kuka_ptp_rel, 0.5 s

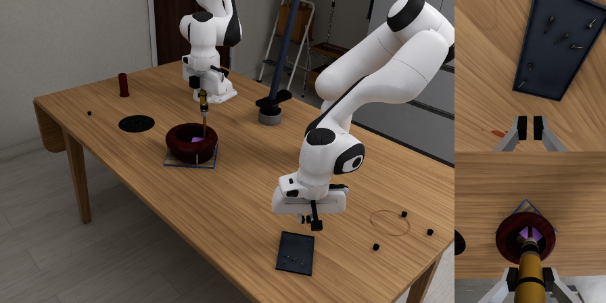R joints 36 -2 13 137 2 44 48, 378 14 230, 0 3 -100, 0 100 3, 29. L joints -100 40 64 140 -61 41 -115, 453 569 70, -3 -4 -100, 79 -62 0, 8. Camera 1236 1090 859, -57 -63 -53, -75 66 3

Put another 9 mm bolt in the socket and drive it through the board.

R: PTP_REL {A1 0.12, A2 -0.20, A3 0.15, A4 0.23, A5 0.07, A6 -0.03, A7 0.21}
R: GRIP(0.0)
L: GRIP(9.0)
